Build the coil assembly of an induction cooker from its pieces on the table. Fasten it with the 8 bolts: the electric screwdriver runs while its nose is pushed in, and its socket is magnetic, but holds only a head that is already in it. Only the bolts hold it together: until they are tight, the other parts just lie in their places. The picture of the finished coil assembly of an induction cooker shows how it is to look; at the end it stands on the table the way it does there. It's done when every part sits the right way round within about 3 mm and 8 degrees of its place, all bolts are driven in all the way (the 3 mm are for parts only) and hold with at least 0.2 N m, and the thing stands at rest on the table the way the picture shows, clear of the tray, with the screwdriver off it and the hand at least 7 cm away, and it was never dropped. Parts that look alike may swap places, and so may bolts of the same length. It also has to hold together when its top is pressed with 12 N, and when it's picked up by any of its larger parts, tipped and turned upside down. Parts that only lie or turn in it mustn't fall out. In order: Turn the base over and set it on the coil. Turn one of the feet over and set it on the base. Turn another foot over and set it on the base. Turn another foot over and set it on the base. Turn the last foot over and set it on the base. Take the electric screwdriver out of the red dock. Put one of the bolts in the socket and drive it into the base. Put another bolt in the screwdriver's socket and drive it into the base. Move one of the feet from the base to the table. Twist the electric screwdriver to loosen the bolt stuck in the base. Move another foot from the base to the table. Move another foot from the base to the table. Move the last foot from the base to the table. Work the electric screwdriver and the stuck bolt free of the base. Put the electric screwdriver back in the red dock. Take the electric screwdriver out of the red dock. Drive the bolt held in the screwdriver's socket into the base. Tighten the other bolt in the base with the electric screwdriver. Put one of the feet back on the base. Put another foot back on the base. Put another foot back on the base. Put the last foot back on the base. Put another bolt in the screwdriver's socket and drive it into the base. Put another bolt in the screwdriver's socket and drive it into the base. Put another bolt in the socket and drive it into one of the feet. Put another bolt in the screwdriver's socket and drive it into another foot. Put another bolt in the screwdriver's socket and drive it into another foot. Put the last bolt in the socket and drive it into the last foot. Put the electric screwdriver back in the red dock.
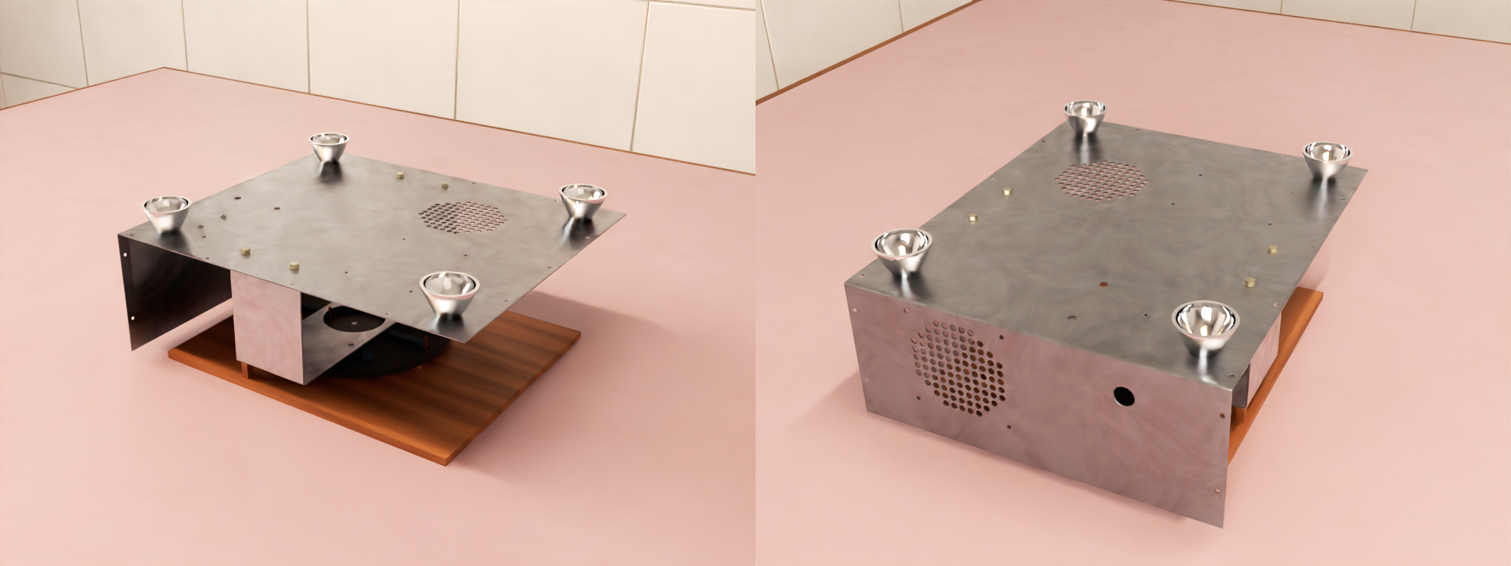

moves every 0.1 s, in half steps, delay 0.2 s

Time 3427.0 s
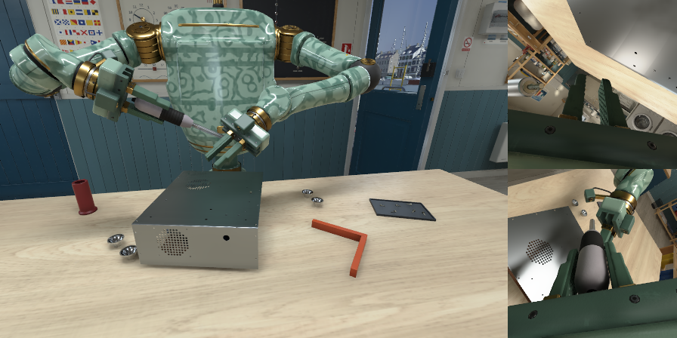C521 R453518381584546528554422467032e358498419 L478543371433550446574549454018e579500431

hold
hold
hold
hold
hold
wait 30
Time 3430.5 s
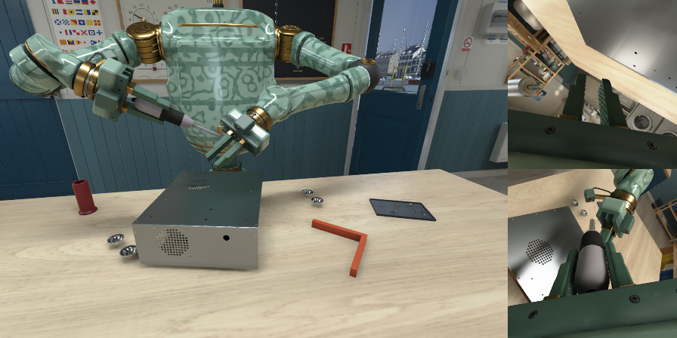C521 R453518381584546528554422467032e358498419 L478543371433550446574549454018e579500431

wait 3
R500498500499500503500
R499496498498500508500
R500496496495500515500
R499496491492500521500
R500494488491500528500
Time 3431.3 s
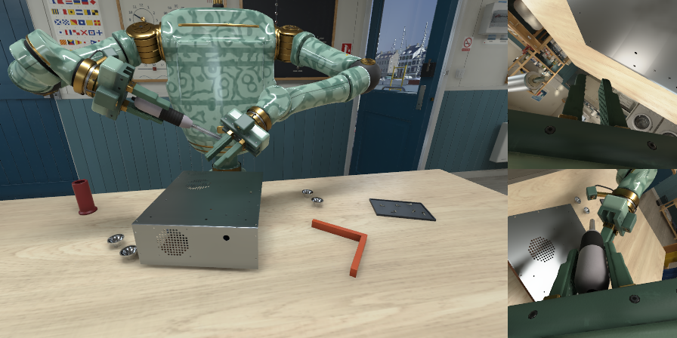C521 R453518380580555527561427469032e358496417 L478543371433550446574549454018e579500431

R500492488491500531500
R497492488489500532500
R496494486489500532500
R497494488489500532500
R497494488489500532500
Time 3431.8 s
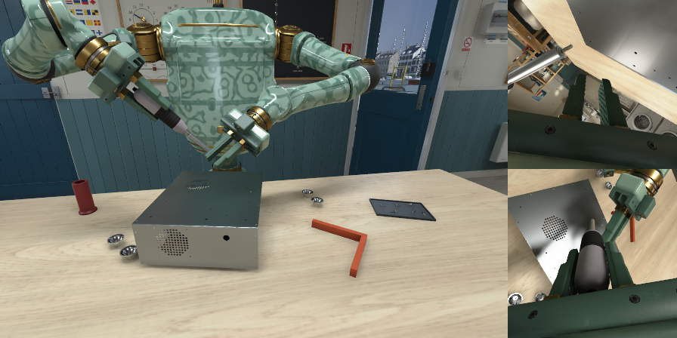C521 R453517377561577521579444476032e363488410 L478543371433550446574549454018e579500431

R497496488489500532500
R496498489489500532500
R494502490489500532500
R495506491489500532500
R496510493491500531500
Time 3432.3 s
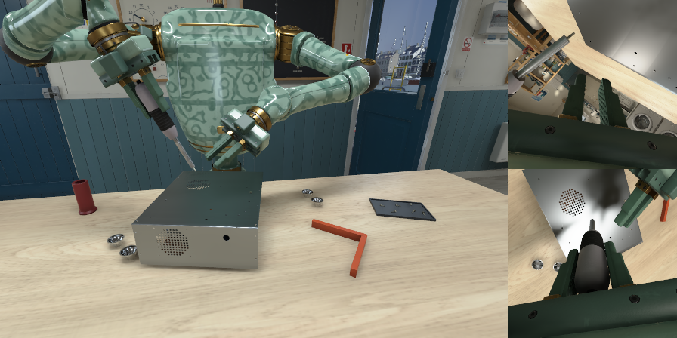C521 R451517373530595510594472481032e371478402 L478543371433550446574549454018e579500431

R494512494489500532500
R495514496490500529500
R493518497490500527500
R495520499494498517500
R498518501498498508500
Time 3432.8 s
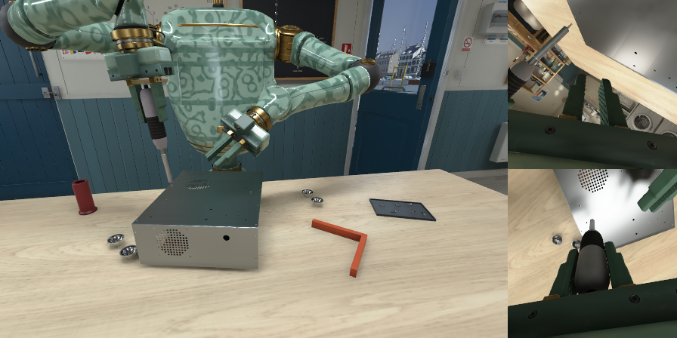C521 R450522371504600501598496482032e380471397 L478543371433550446574549454018e579500431

R499512503499500503500
hold
R501498502
hold
hold
hold
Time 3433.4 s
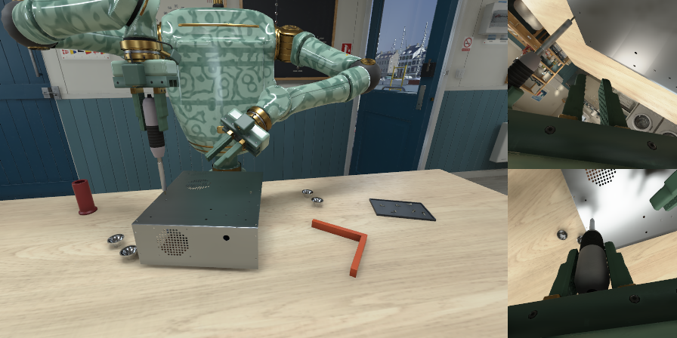C521 R450525371500600500598500483032e382472396 L478543371433550446574549454018e579500431

hold
hold
hold
hold
hold
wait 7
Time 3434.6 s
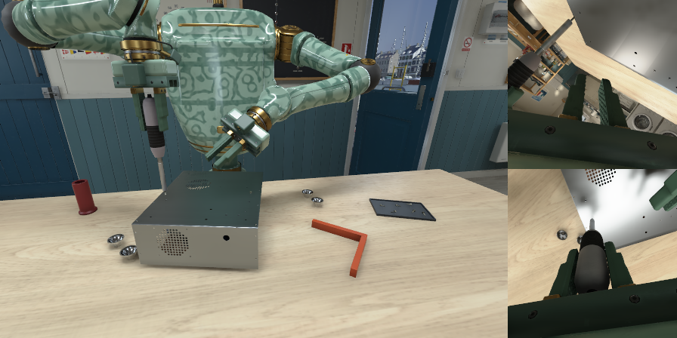C521 R450525371500600500598500483032e382472396 L478543371433550446574549454018e579500431

hold
hold
hold
hold
hold
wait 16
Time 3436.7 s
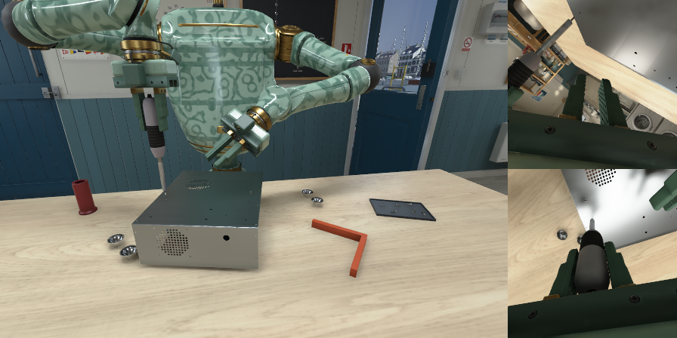C521 R450525371500600500598500483032e382472396 L478543371433550446574549454018e579500431

hold
hold
hold
hold
hold
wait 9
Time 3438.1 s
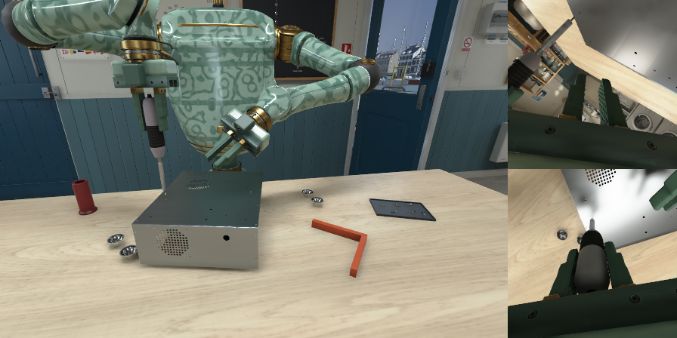C521 R450525371500600500598500483032e382472396 L478543371433550446574549454018e579500431

hold
hold
hold
hold
hold
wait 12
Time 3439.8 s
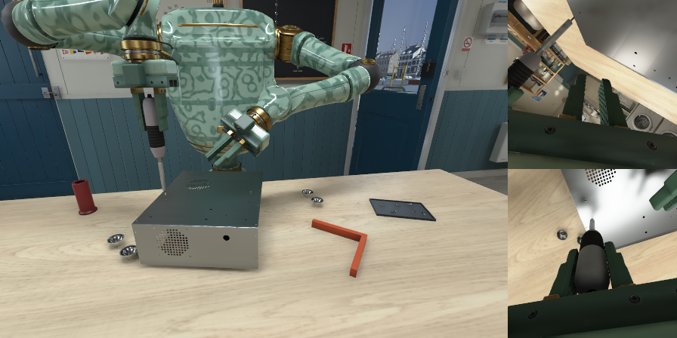C521 R450525371500600500598500483032e382472396 L478543371433550446574549454018e579500431

hold
hold
hold
hold
hold
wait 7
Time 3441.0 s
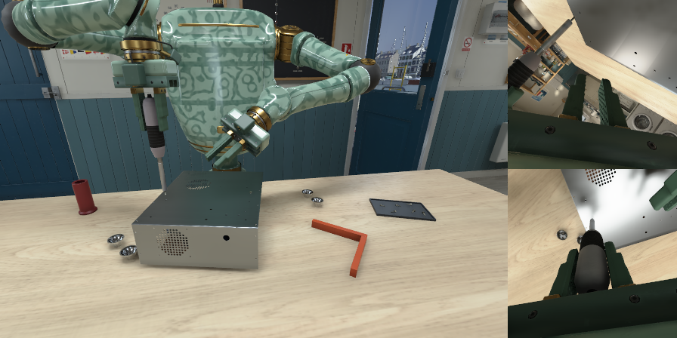C521 R450525371500600500598500483032e382472396 L478543371433550446574549454018e579500431

hold
hold
hold
hold
hold
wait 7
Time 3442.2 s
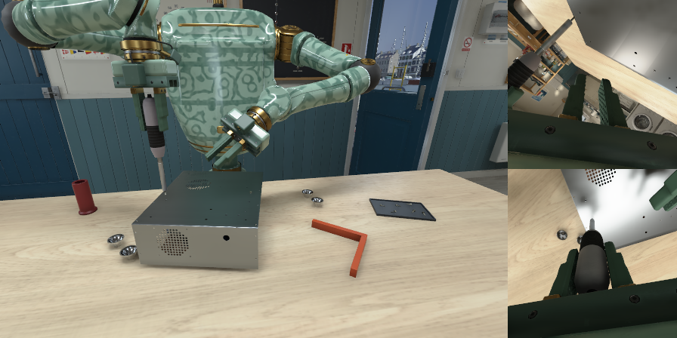C521 R450525371500600500598500483032e382472396 L478543371433550446574549454018e579500431

hold
hold
hold
hold
hold
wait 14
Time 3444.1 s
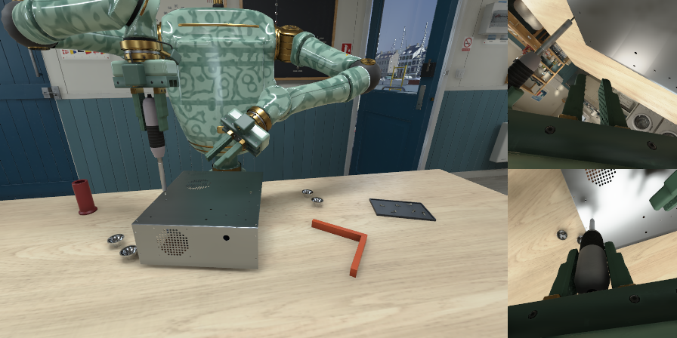C521 R450525371500600500598500483032e382472396 L478543371433550446574549454018e579500431

hold
hold
hold
hold
hold
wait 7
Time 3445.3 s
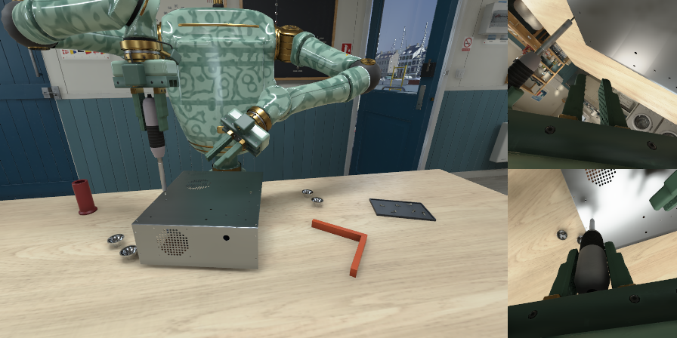C521 R450525371500600500598500483032e382472396 L478543371433550446574549454018e579500431

hold
hold
hold
hold
hold
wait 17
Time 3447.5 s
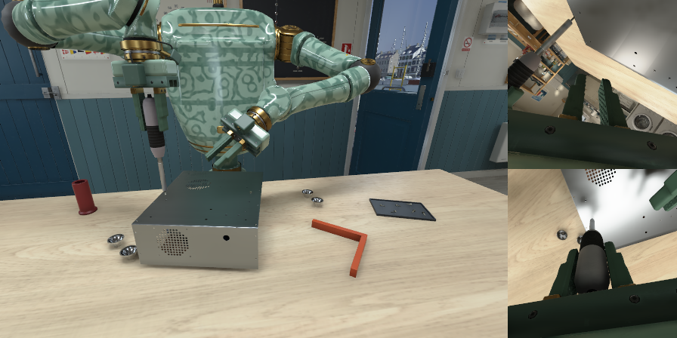C521 R450525371500600500598500483032e382472396 L478543371433550446574549454018e579500431

hold
hold
hold
hold
hold
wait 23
